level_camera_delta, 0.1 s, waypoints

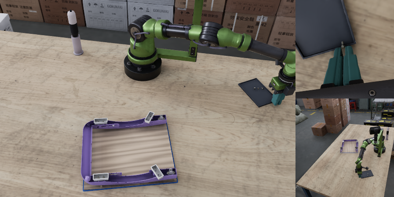R 522 940 913, -1 100 3, 96 0 26, 6. Camera 961, 0 71 70, 100 0 0

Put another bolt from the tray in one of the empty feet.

R498490499500500500501
